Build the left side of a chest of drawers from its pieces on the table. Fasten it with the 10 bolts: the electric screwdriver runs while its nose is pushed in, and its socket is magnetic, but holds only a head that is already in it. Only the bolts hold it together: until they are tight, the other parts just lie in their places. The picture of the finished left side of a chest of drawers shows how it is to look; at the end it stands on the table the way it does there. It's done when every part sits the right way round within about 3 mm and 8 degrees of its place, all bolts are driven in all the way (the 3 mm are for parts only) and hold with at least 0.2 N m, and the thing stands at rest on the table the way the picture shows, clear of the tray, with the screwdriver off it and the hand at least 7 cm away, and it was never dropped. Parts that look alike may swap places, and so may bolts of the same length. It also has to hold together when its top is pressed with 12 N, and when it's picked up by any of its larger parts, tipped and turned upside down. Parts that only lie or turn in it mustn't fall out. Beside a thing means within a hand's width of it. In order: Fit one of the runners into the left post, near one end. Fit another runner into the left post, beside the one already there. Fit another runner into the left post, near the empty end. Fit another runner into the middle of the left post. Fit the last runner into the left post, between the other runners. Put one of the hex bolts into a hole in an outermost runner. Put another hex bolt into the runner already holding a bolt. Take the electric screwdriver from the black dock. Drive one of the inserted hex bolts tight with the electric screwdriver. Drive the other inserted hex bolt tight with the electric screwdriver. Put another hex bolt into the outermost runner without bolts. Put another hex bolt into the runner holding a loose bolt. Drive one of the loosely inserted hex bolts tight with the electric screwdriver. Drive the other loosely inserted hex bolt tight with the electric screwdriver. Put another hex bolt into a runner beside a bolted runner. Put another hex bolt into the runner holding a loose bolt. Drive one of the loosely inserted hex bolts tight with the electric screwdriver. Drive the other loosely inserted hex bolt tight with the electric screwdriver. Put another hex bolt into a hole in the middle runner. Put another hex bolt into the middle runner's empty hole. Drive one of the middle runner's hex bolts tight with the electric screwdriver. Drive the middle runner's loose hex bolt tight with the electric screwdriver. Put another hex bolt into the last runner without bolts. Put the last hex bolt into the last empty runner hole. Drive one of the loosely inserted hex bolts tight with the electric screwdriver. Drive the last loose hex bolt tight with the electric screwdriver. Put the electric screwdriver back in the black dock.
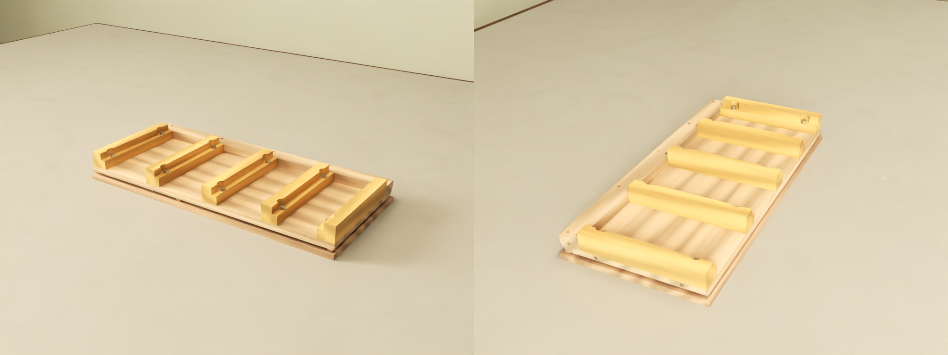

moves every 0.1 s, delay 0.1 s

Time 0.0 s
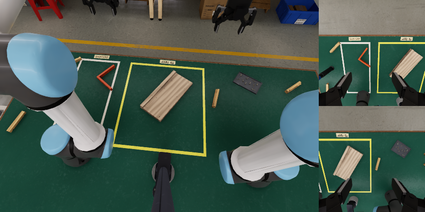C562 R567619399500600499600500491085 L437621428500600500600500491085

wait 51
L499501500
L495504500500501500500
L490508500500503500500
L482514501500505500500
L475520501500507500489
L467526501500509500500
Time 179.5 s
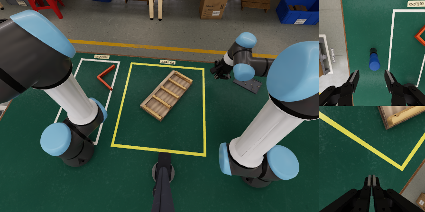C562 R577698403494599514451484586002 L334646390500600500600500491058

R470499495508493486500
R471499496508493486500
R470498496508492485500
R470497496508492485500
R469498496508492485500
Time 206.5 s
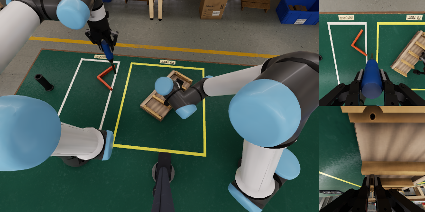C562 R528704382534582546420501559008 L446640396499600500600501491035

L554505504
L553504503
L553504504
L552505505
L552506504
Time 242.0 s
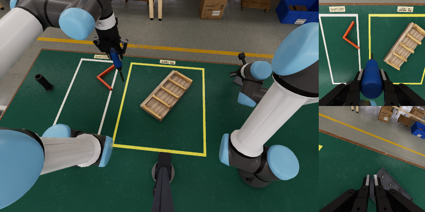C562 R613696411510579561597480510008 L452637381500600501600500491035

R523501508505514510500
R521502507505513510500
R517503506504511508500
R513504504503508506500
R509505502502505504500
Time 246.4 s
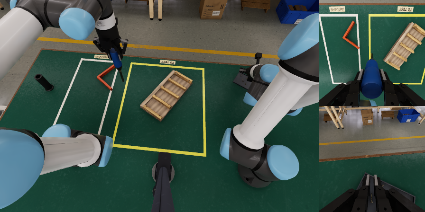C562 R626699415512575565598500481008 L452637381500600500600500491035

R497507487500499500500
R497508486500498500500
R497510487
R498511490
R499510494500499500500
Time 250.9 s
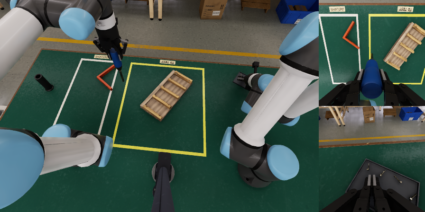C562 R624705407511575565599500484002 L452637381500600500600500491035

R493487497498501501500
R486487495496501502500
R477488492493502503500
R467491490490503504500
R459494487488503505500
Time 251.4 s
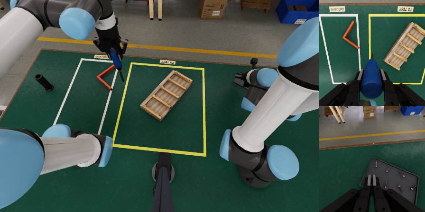C562 R614699404509581558598503480002 L452637381500600500600500491035

R453498485487504506500
R451498484486504506500
R450498484485504506500
R450497484485504506500
R450497483486503507500
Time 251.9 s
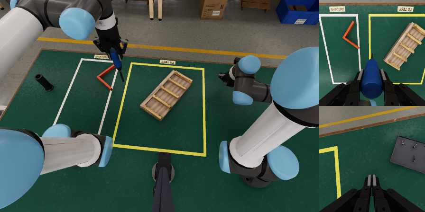C562 R587698394504594534596506471002 L452637381500600500600500491035

R449498483486503507500
R449499484485504507500
R449499485485504507500
R449499485485504508500
R449499484485504508500
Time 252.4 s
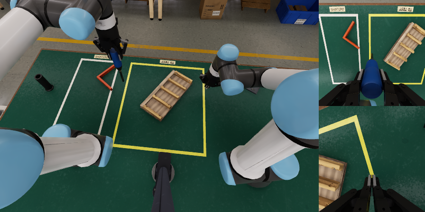C562 R559697385495600508592508462002 L452637381500600501600500491035

R450498484486504508500
R448498484486504508500
R448498485485504508500
R448498485485504508500
R447498485486504508500
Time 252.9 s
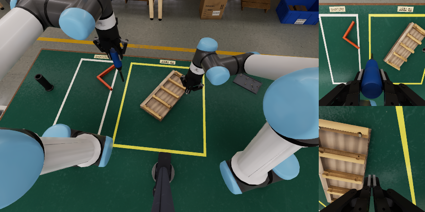C562 R532695375483597483588507453002 L452637381500600501600500491035

R446499484486504508500
R446500485485504508500
R447500486485504508500
R449499486486504508500
R453500487487504508500
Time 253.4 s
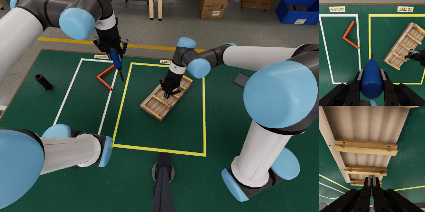C562 R503695365471587460584503445002 L452637381500600501600500491035

R456501488487504507500
R464504491489504506500
R472507494492503505500
R481510498495502504500
R490511500497501503500
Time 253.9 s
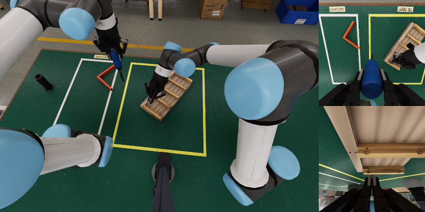C562 R485697360463576447581498441002 L452637381500600501600500491035

R496509502
R499507501
hold
R501502501
hold
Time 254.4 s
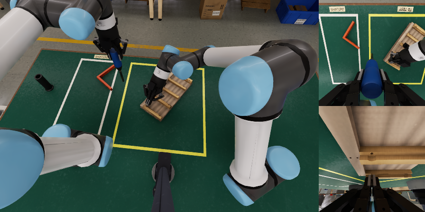C562 R484700360461575446580499441002 L452637381500600501600500491035

hold
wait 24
R500501500
R500503500
R500505500
R500505500
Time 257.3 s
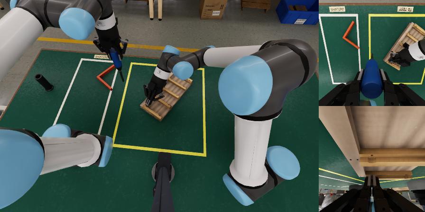C562 R485701360461575446580499440002 L452637381500600501600500491035

R499504500
R499503500
R500502500
R500500500
hold
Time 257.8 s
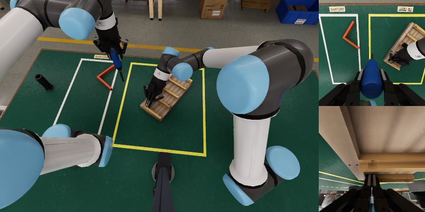C562 R484703360461575446580499441002 L452637381500600501600500491035

hold
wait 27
R500499500
hold
R500501501
R500502501
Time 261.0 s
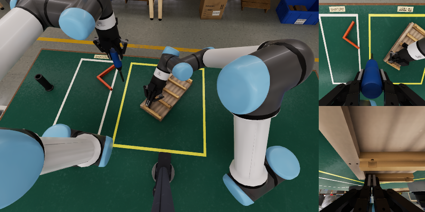C562 R484702360461575447580499440002 L452637381500600501600500491035

R500500500
hold
R500500500
hold
hold
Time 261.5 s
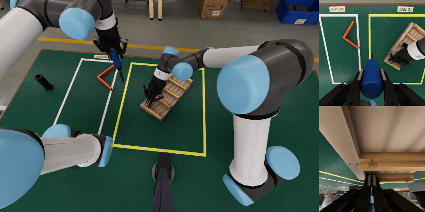C562 R484702360461575446580499441002 L452637381500600500600500491035

hold
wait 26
R500502500
R500504500
R500500500
hold
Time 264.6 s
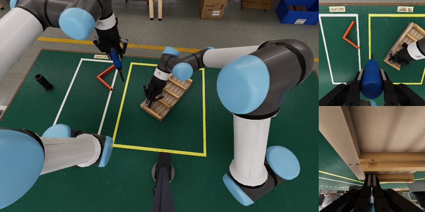C562 R484702360461575446580499441002 L452637381500600501600500491035

hold
hold
hold
hold
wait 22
R500500499
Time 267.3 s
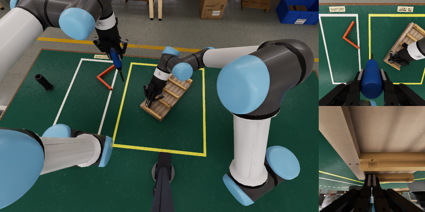C562 R484702360461575446580499440002 L452637381500600500600500491035

hold
R500502499
R500503500
hold
hold
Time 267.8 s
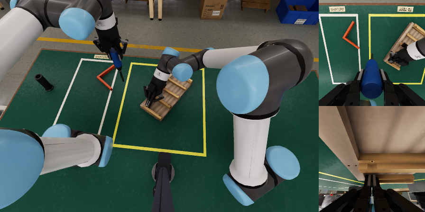C562 R484703360461575446580499440002 L452637381500600500600500491035

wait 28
R501500500
hold
R500500500500500500503
hold
hold
hold
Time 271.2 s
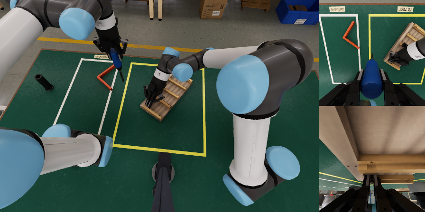C562 R485703360461575446580499440008 L452637381500600500600500491035

R499499500
R499499501
R500499502
R502497503
R503494504
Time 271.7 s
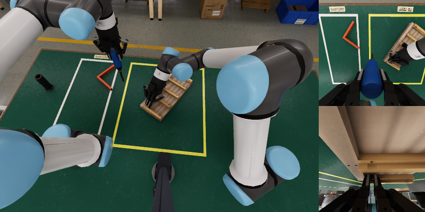C562 R485703360461575446580499441008 L452637381500600500600500491035

R503489504
R503485503
R505481504
R508480504501500499500
R516482506504500497500
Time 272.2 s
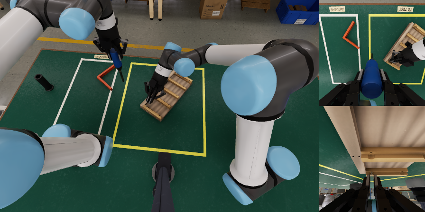C562 R487695363461575447580500440008 L452637381500600500600500491035

R526488508506499496500
R535494511508499494500
R542499513510499493500
R548501515511499492500
R551502515512499491500
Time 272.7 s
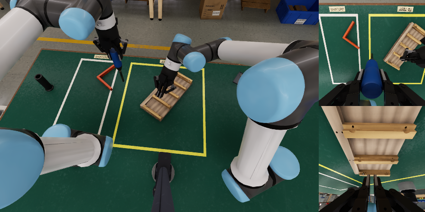C562 R505691368469585458581501441008 L452637381500600500600500491035

R551503514512498491500
R549504515512498491500
R550504515513499491500
R551503515513499491500
R550502515513499490500
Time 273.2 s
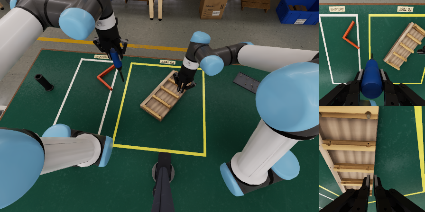C562 R532692377482596479582503443008 L452637381500600500600500491035

R550502516513499490500
R551502516513499491500
R552502516512498491500
R551501516512499490500
R552502516513499490500
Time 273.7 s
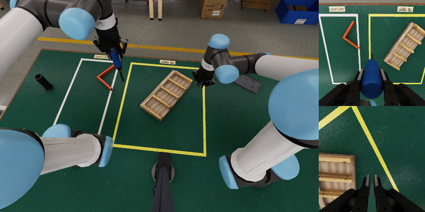C562 R560693386498600501584503446008 L452637381500600500600500491035

R552501516513499490500
R552501516513499490500
R550502515513499491500
R550503515513499491500
R552503515513499491500
